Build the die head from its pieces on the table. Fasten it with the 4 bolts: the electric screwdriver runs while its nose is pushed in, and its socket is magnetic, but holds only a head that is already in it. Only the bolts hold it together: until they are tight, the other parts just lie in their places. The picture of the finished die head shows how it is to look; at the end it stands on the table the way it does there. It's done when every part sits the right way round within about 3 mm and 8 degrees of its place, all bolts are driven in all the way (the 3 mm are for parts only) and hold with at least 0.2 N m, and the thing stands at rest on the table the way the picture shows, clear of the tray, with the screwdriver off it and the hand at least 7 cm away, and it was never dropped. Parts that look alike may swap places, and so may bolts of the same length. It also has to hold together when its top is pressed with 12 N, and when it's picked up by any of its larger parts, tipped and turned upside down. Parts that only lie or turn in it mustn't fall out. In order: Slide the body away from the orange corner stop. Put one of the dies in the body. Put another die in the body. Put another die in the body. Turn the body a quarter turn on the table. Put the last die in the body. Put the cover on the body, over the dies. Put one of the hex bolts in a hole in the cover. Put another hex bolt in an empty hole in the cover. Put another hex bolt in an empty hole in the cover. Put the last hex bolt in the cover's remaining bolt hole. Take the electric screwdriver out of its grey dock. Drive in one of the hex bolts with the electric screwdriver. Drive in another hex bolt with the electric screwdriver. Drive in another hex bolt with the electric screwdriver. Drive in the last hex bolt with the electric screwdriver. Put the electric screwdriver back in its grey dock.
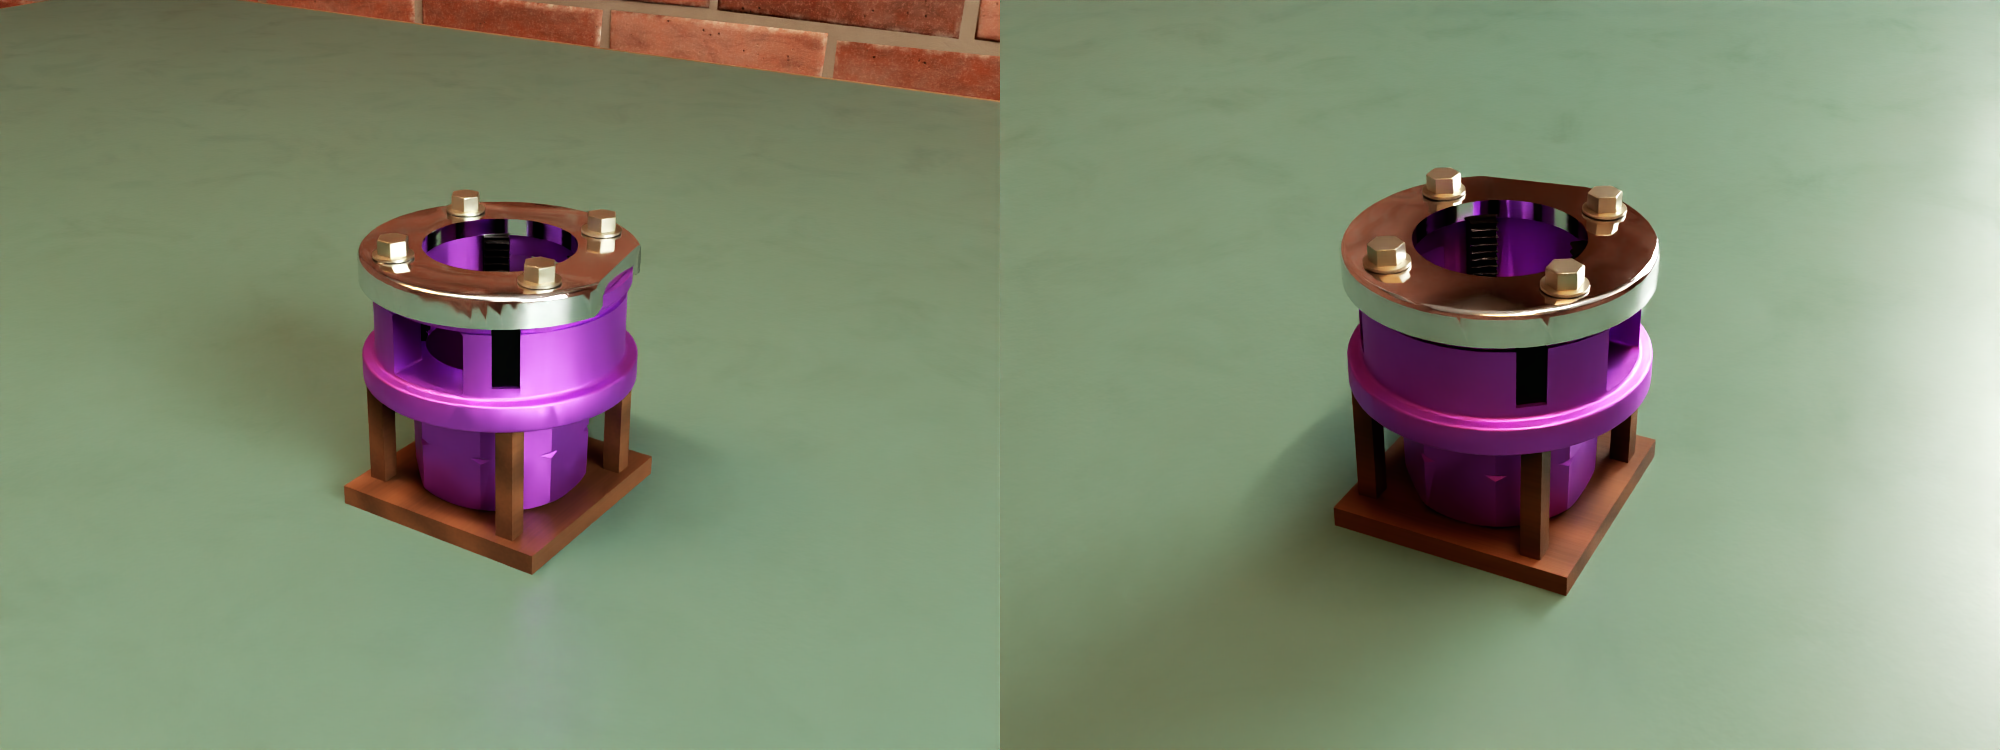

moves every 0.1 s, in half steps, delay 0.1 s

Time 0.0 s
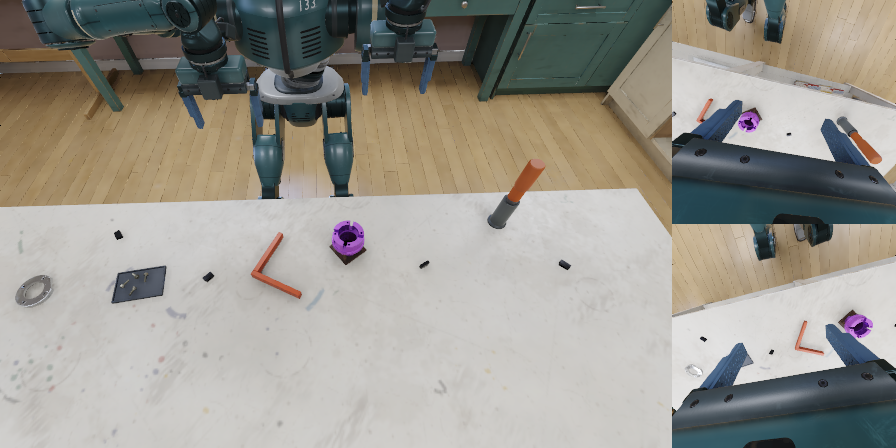C557 R442609381501600499600499502110e372569405 L526604398499600501600501501110e578545453

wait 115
R500500500500500500495
R494510505500514500500
R485524510500534500488
R472538519500554500500
R465546526500568500480
R463552528500574500500
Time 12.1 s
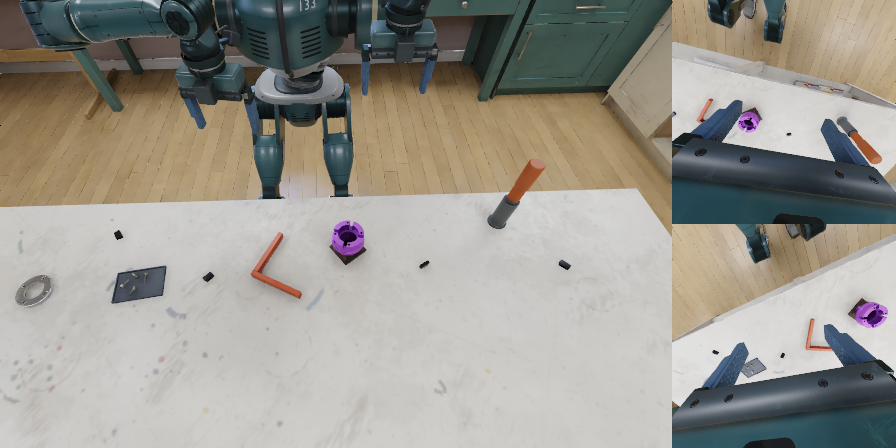C557 R439614383500600499598499478101e368571407 L526604398499600501600501501110e578545453

R463558526500576500490e459514526
R464558524500576500500
R464554524500576500493
R465552528500576500500
R465552530500578500493
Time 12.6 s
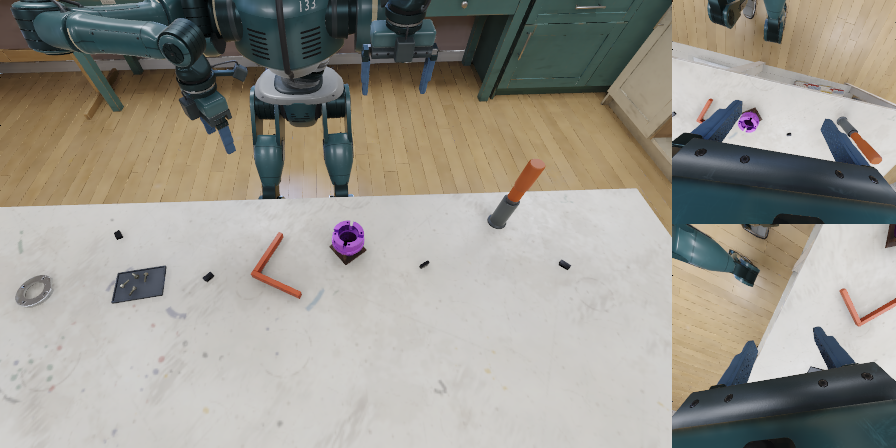C557 R428629390500600499560499420075e357576414 L526604398499600501600501501110e578545453

R465552528500576500500e467516528
R464552524500572500494
R470546519500566500500
R473540515500558500500
R479532510500544500500
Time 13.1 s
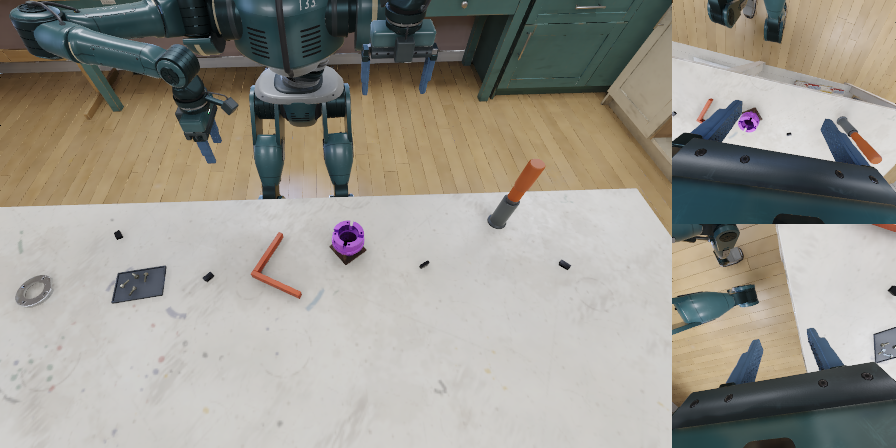C557 R418644398500600499489499401062e347583422 L526604398499600501600501501110e578545453

R485526510500534500500
R493516507500520500500
R496506502500508500503
hold
hold
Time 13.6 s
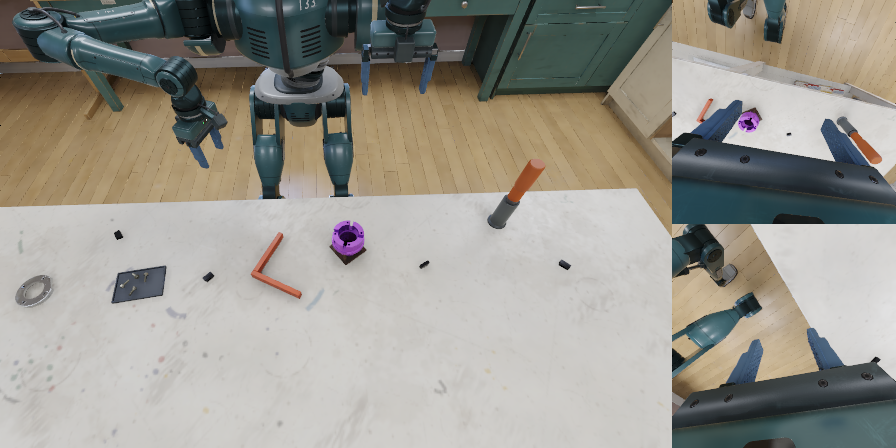C557 R415649399500600499467499405062e345585424 L526604398499600501600501501110e578545453

R500498500500500500495
hold
hold
hold
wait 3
B502503500
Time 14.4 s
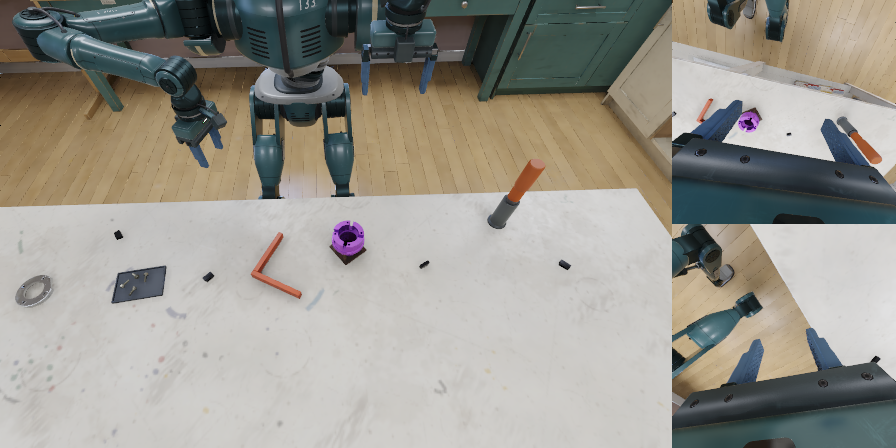C557 R415649399500600499467499406060e345585425 L526604398499600501600501501110e578545453

B506510500
B511518500
B514524500
B517528499
B519531499
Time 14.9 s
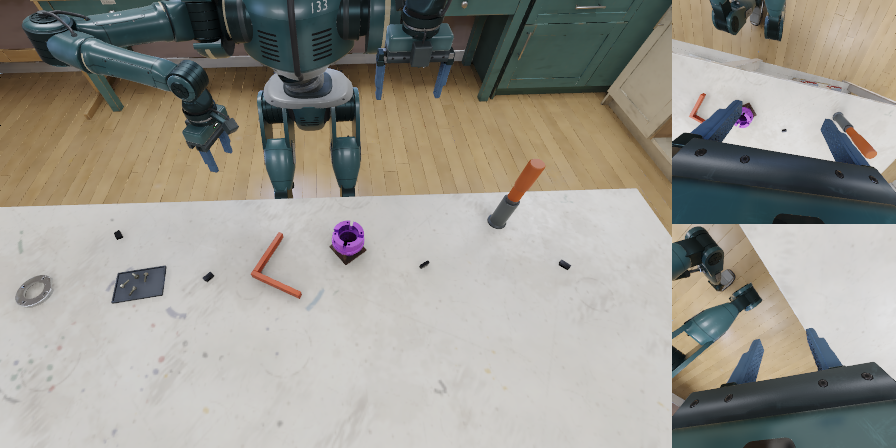C557 R424649394500600499467499406060e352585421 L534604393500600501600500501110e585545449

B520532500
B519531500
B517528499
B514523499
B510517500
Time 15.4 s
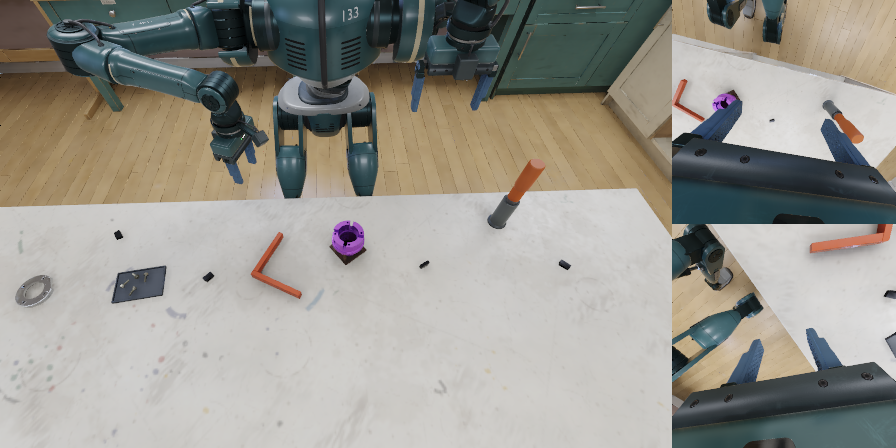C557 R440649385499600499467499406060e369585411 L551604383499600501600501501110e602545438

B505510500
hold
hold
hold
hold
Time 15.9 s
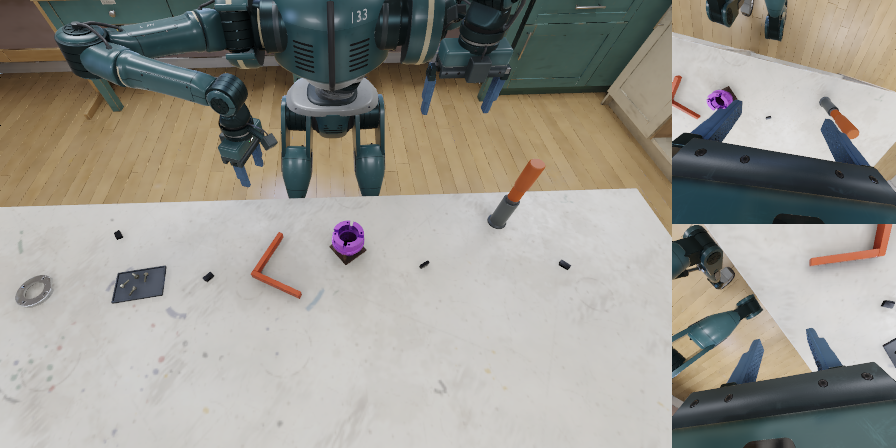C557 R443649383500600499467499406060e373585408 L554604381499600501600501501110e607545436

R502500500
hold
hold
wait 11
L502500498498500502500
L505502493496500502500
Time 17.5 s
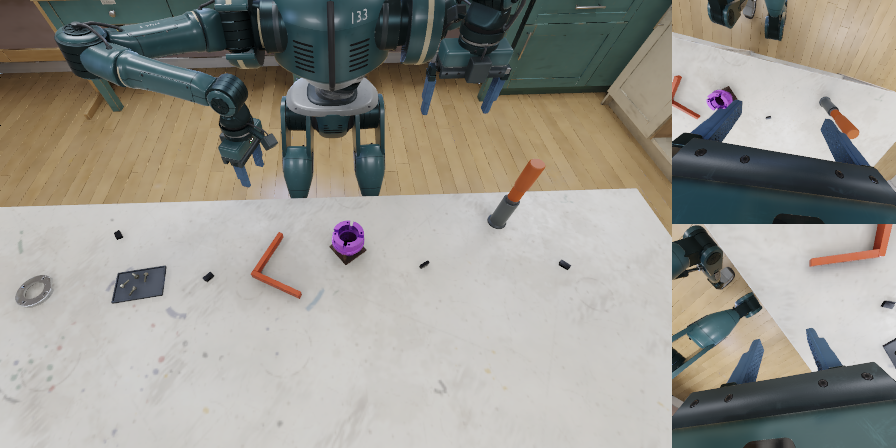C557 R444649383500600499467499406060e373585408 L554604381499600500600501501110e607545436

L507502491494500505500
L509502489491500507500
L511502487489500509500
L512504483487500509500e520520518
L514504480485500510500
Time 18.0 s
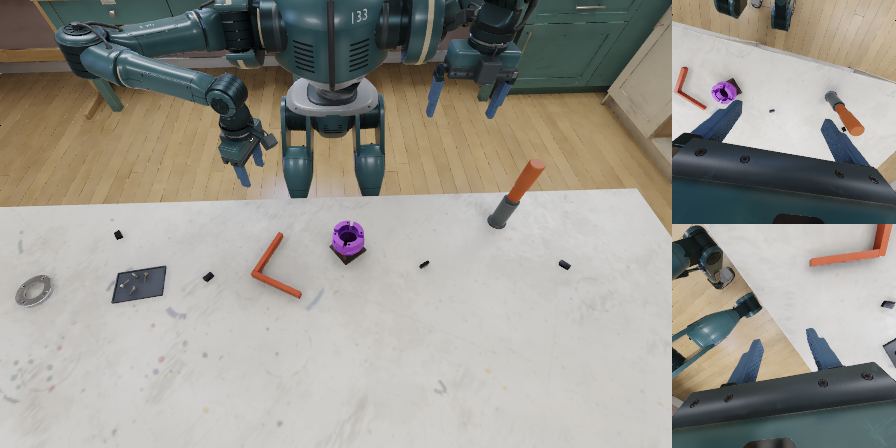C557 R444649383500600499467499406060e373585408 L557605378493599493600507500110e611549438

L516504478483500512500
L515504474479502514500e529538523
L515506472477502514500
L513504472476502517500
L513504470474504517500e531556525
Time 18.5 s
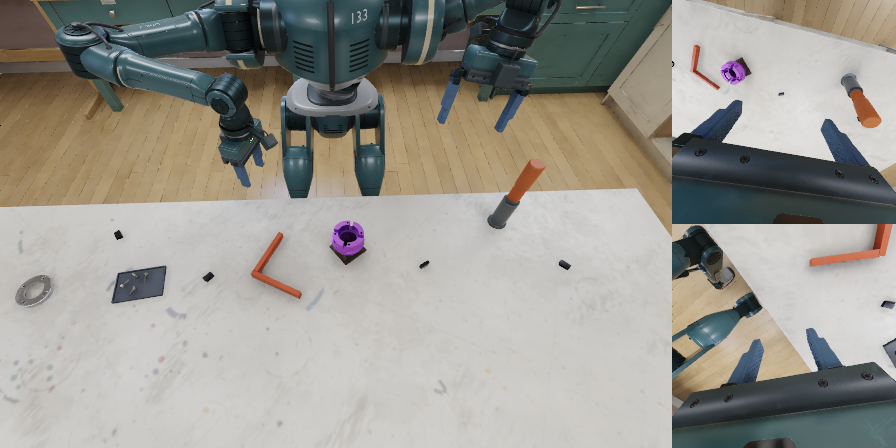C557 R444649383500600499467499406060e373585408 L561606371480595475598519497110e618558444

L511504469472504517500
L505502467470506519500e526568521
L500500466468506519500
L494496466466506520500
L488492467464508522500
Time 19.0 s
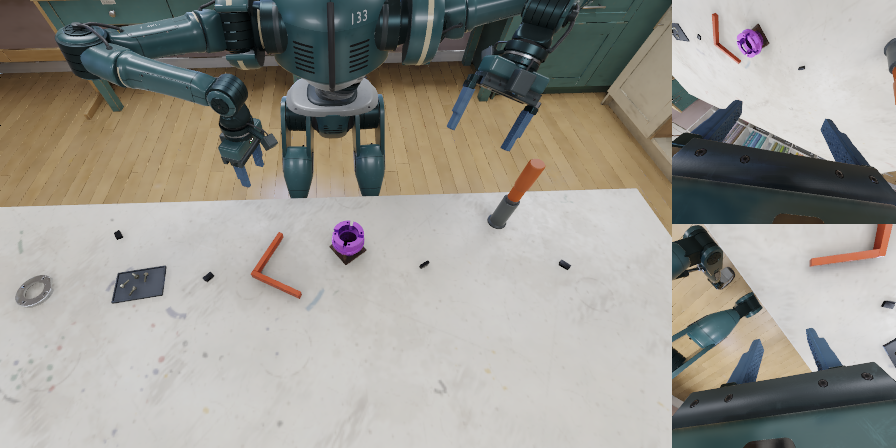C557 R444649383500600499467499406060e373585408 L562606362461577449592535483110e627581450

L480488466460510522500
L474476459454508525500e504592500
Re500498500 L474454446449500532500e499580492
L473420434442496540500e496564484
L480418444448496538500
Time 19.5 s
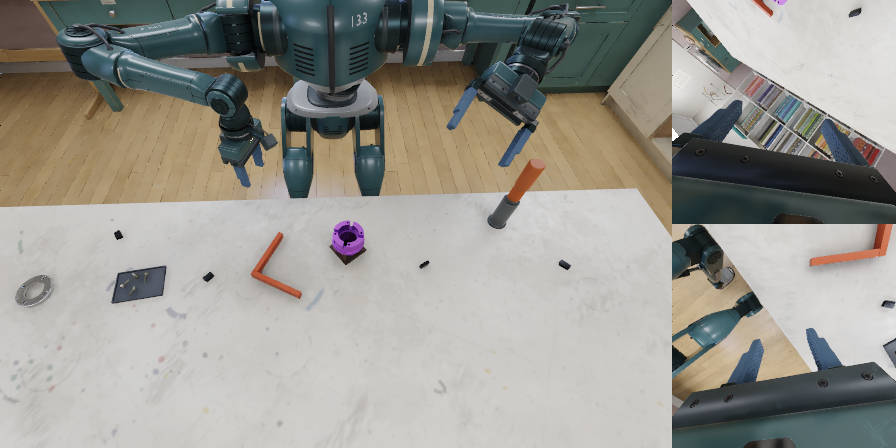C557 R444648383500600499467499406060e373586408 L557598351445541427581545463110e628599450

L483424456452498537500e494536481
L481416468452500537500e494532479
L480414484451506535500e491526475
L478410498443510528500e491526473
L479404510422504506500e488528465
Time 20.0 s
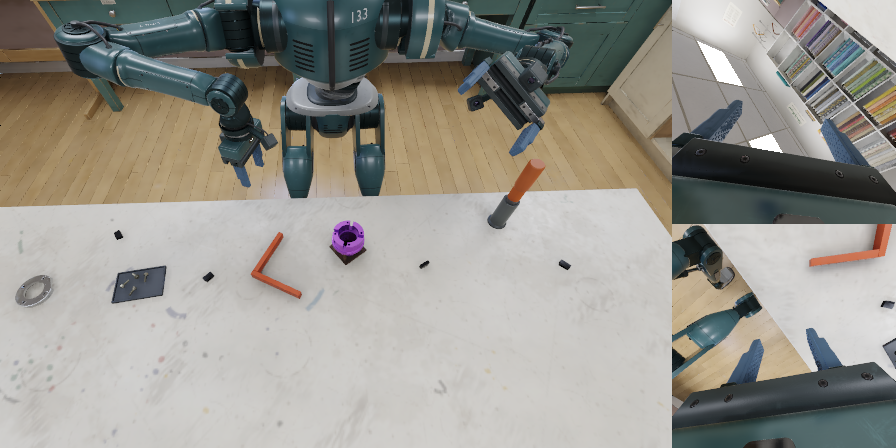C557 R444649383500600499467499406060e374584408 L551575342438485423564547440110e626608444

L478404522401492478500
L470414537392484463500
L457428551389480459500
L446444560389478459500e480514448
L435462569387480460500
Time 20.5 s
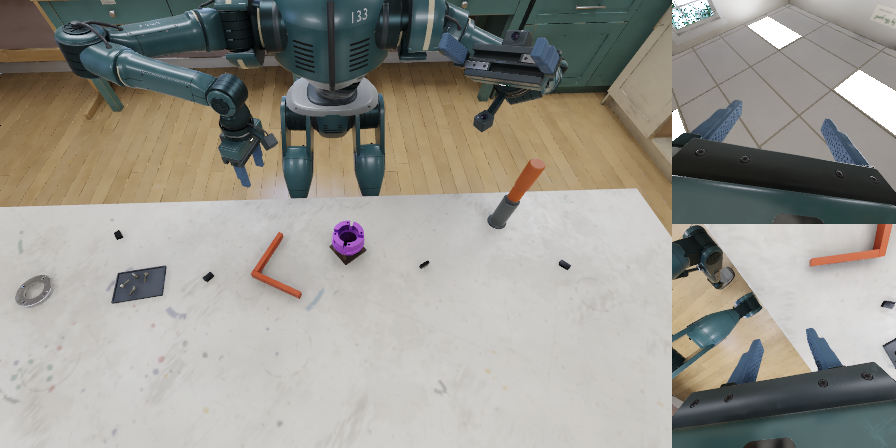C557 R444649383500600499467499406060e374584408 L542552353433441456571464440110e622615432

L426482578387484462500e478498444
L420506581390488465500
L418526581390492467500e474488446
L419546575392496467500
L423564568392500467500e474476448
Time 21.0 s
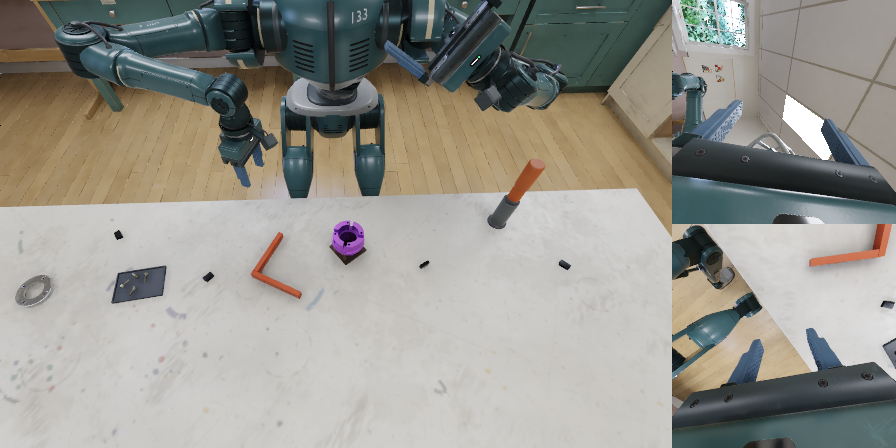C557 R444649383500600499467499406060e374584408 L521553374415448510553417519110e616615417

L430580558394506469500e474472448
L443590546398512468500
L455598533404516468500e471464457
L466602520408522467500
L480602504414524467500e472458463
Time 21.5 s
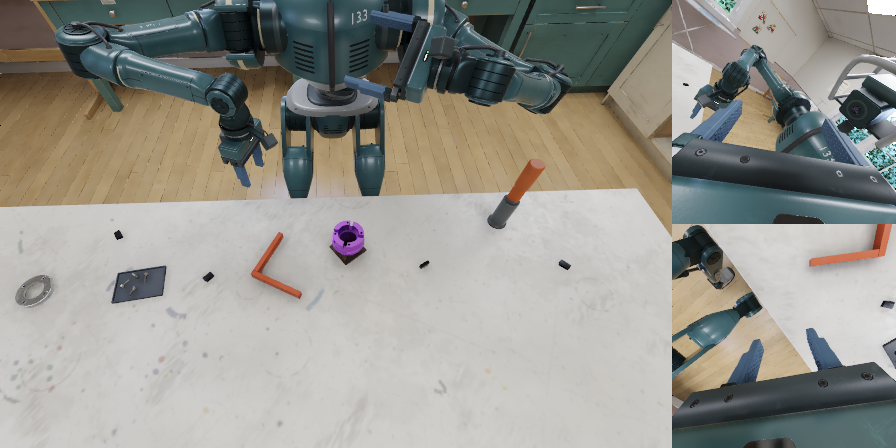C557 R444649383500600499467499406060e374584408 L504577387411504545539457582110e608607404

L493600491420526464500
L504590481426528464500e473456471
L513580472432530463500
L524570463438530462500e476456478
L530560457444530464500
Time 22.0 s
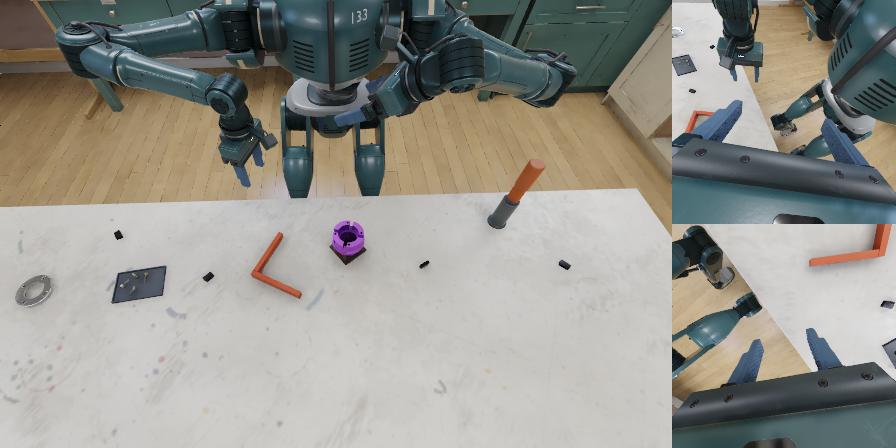C557 R444649383500600499467499406060e374584408 L505602382435564542557504582110e600597395

L533546454452528463500e478458484
Re500506500 L538534456458524462500
L538522456462522466500
L536514458468520467500e483466494
L534508462473516469500
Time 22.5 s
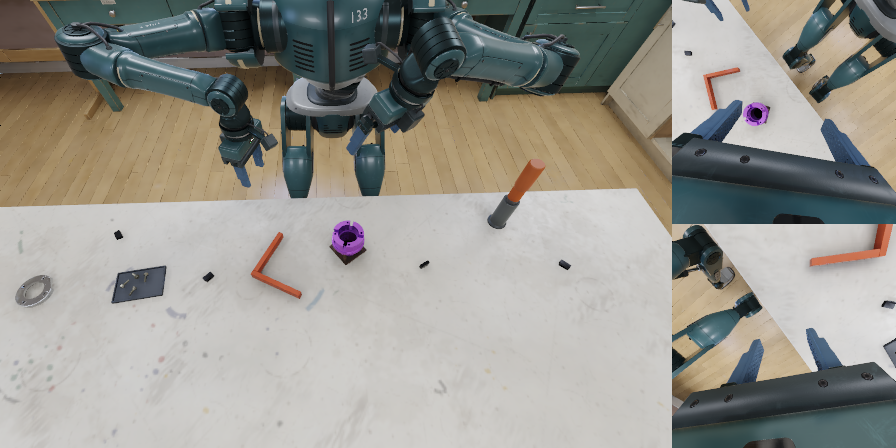C557 R444649383500600499467499406060e373585408 L515612369470593520578512562110e594587391

L533502466477514472500
L529498471481512476500
L524496475484510480500
L518496482488508483500
L513496487493506489500
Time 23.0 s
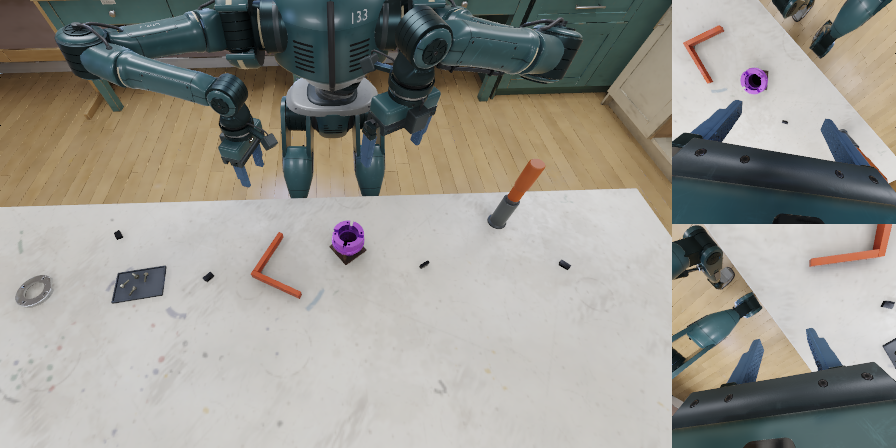C557 R444649383500600499467499406060e373585408 L522612361494600504586503550110e590580390

L507498491495502494500
L504500496498500496500
L502500500
hold
hold
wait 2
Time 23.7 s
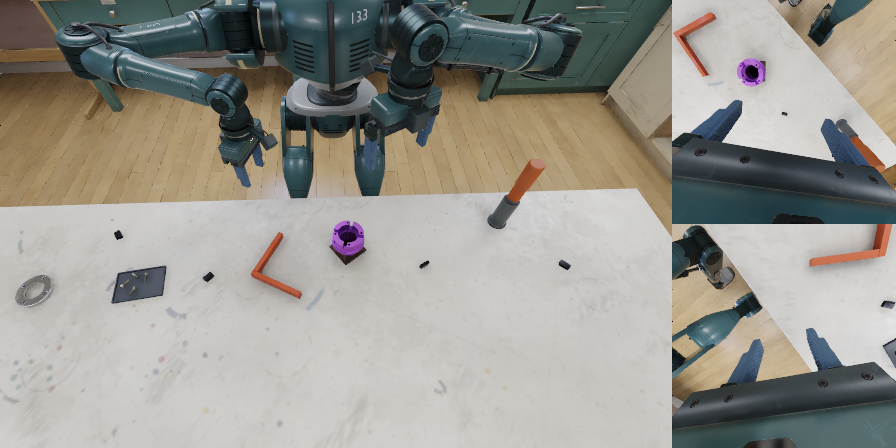C557 R444649383500600499467499406060e373585408 L524612360499600501587500549110e589578389

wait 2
R500500498500502500503 L498504498
R492506483500518500500 L489524493e498492500
R485514467500536500497 L478548484500500500496
R473520453500552500500 L467568477e480516484
R468522441500564500495 L461582472
R467524437500570500500 L461588474
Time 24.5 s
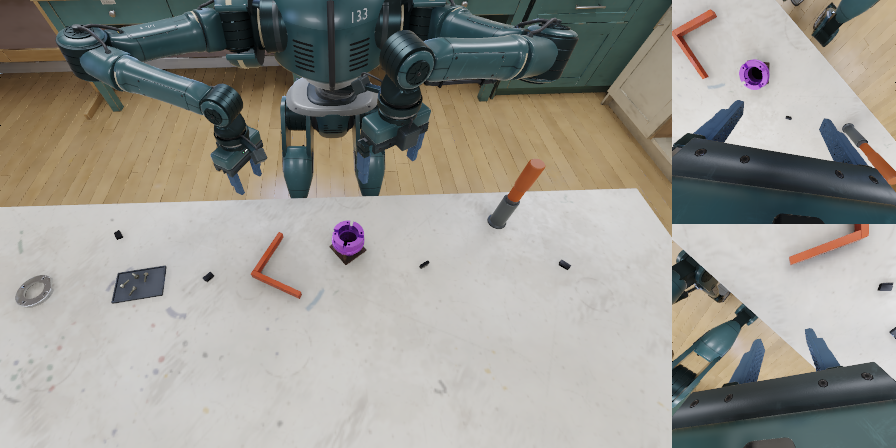C557 R439652375499600500440499420055e373586408 L519624356499600501587500549106e585581386

R467524435500570500500 L461592476498500502496
R469524433498570500500 L459588474
R469524435498570500497 L461580474
R465526437500570500507e512504485 L465570475
R463526437500570500500 L473560477
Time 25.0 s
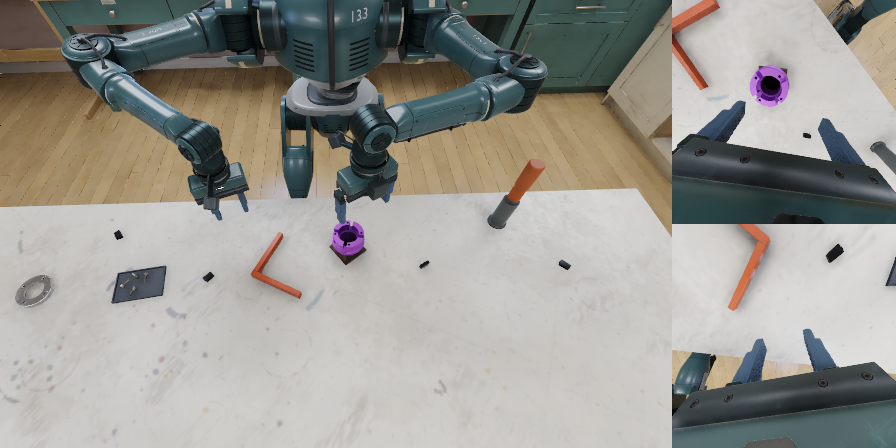C557 R431658359500600500405500469052e375589406 L509645349499600501587501549102e577591382

R461524438498570500500 L480548480500500500500
R461526438498570502497 L485536488500500500503
R461526436500568502507 L491522495
R465524437498562500500 L498508498498500500495
R472522443498554500500 L500500500
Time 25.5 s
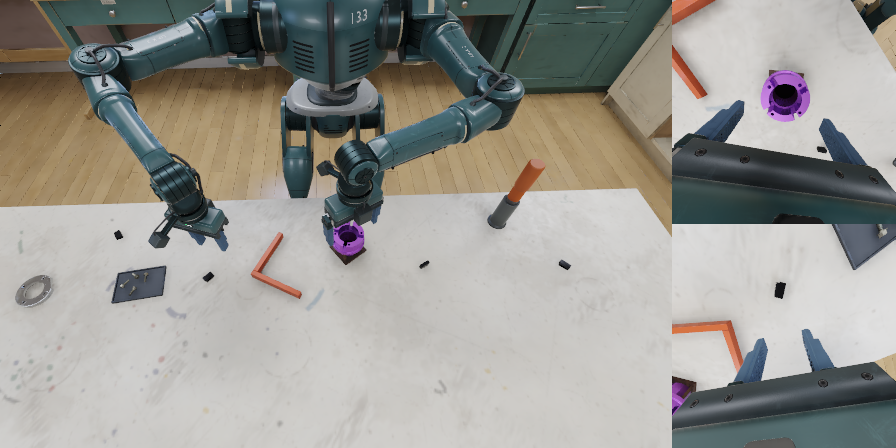C557 R421665342499600501406499535049e379592401 L504657345499600501587500549105e570597379

R477520450500546500500
R482518462500534500500
R487514473498524500500
R495508486498512500503
hold
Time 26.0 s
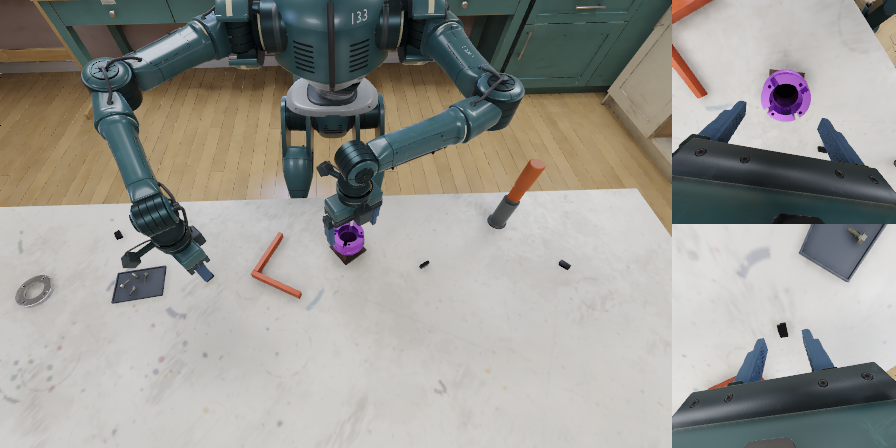C557 R415671329500600501428499569049e385596395 L504657345499600500587501549100e571597379

R500500500500500500496
hold
hold
hold
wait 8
L498506502500502500493
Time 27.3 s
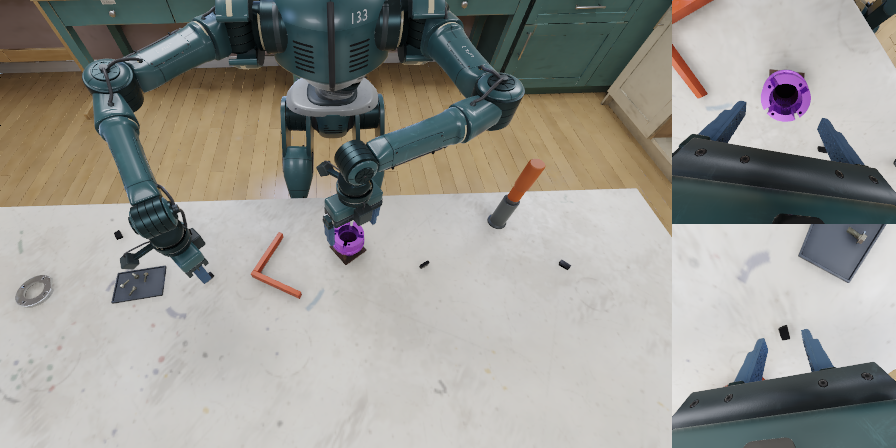C557 R415671329500600501428500569048e385596395 L504657345499600500587501549100e571597379

L491522513e496504498
Re502494498 L488536519502502500500
L491534513500502500500
L498526504
R500504500500500502500 L500518502
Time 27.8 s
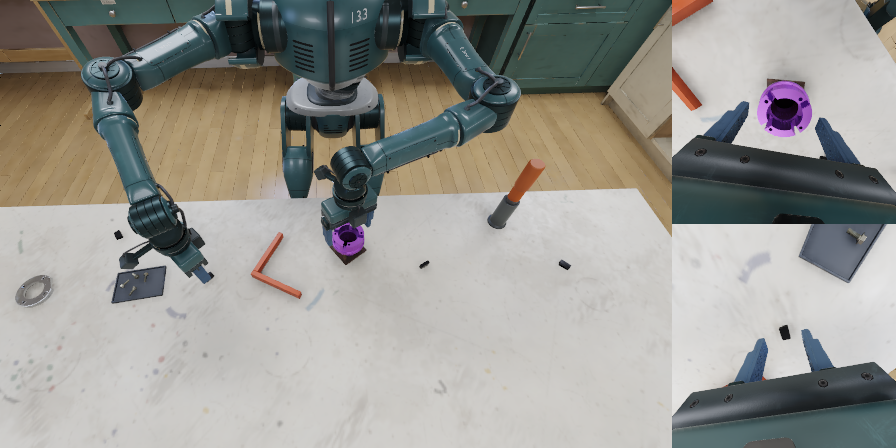C557 R415671329500600501428500569048e385595395 L502664348499600500588501548093e569598379

L500510500
L500506500500500500503
L500504498
hold
L500502500500500500496
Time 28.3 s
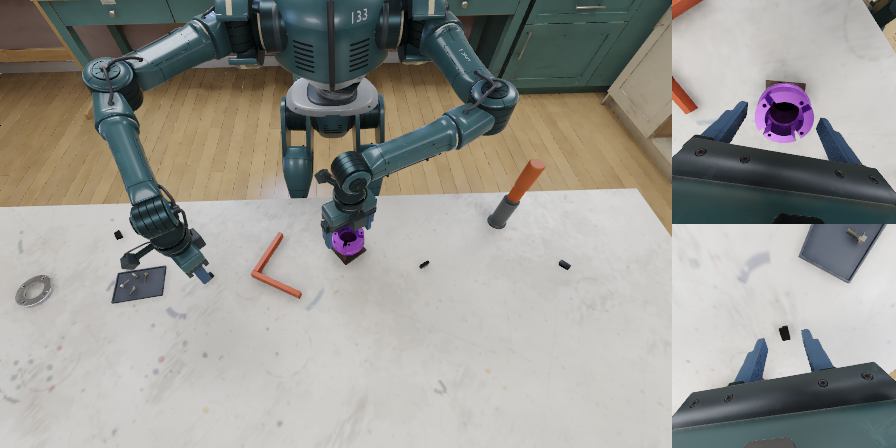C557 R415671329500600501428499569048e385595394 L502666348499600500588501548096e569600379

L500500502500500500460
L500500500500500500460
L500500500500500500460
L500500500500500500490
L500500500500500500490
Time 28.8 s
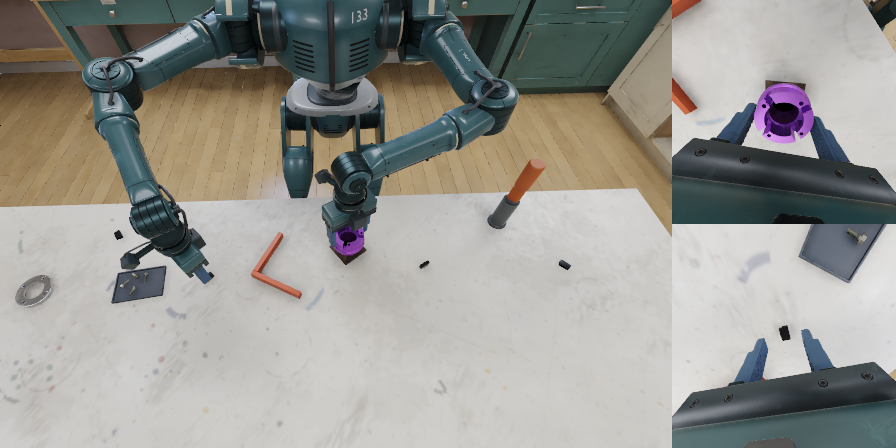C557 R415671329500600501428499569048e385595394 L502666348499600500588500548075e569600379

L500500500500500500490
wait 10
L501496508500494500500
L504488520500484500500
L506482536500474500500
L507482544500468500500
L509490543500470500500
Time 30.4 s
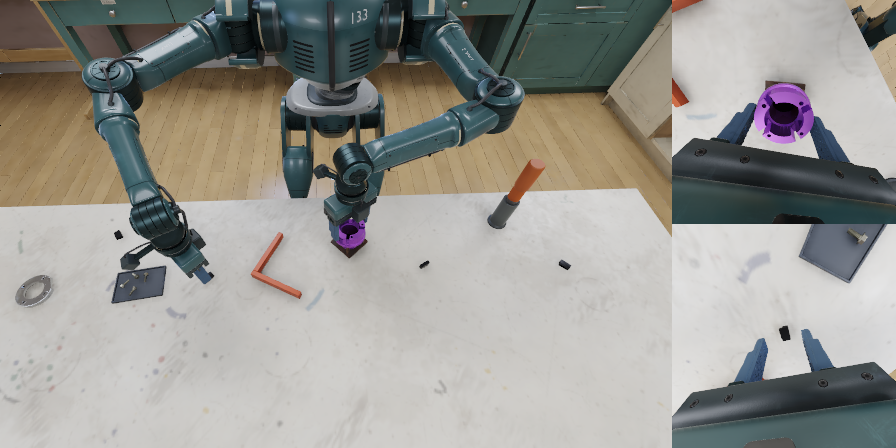C557 R415671329500600501428499569048e385595394 L503664355499600500578500562075e573599380

L508500533500476500500
L504504520500486500500
L503504508500494500500
L502502502
L500502500
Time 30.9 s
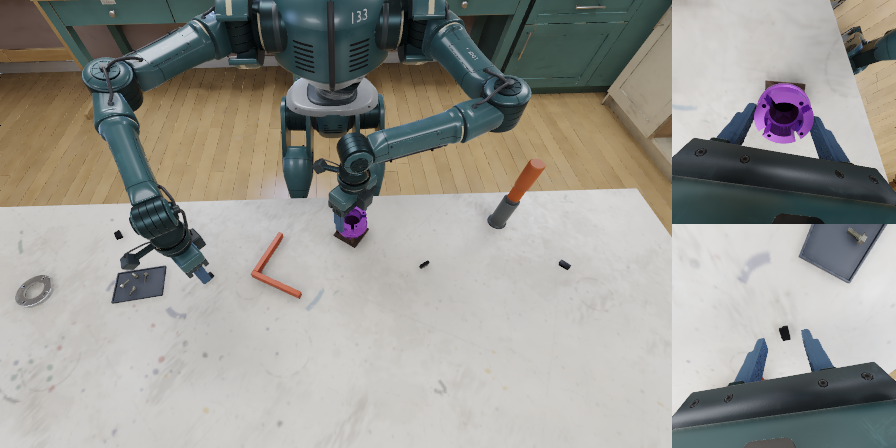C557 R415671329500600501428499569048e385595394 L505666360499600500570500572075e575600381

hold
L498500500
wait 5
L498502500500500500517
hold
hold
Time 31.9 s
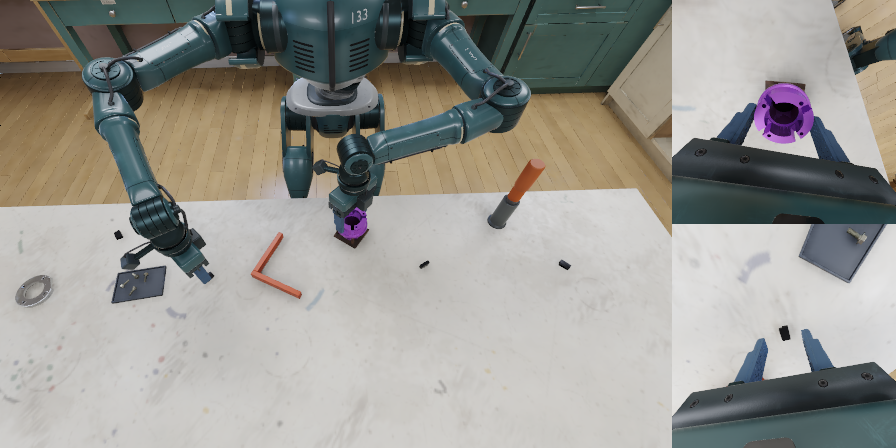C557 R415671329500600501428499569048e385595394 L504666360499600500570500571077e575600381

hold
hold
hold
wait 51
R498504500502500498484
R496520496507500491500
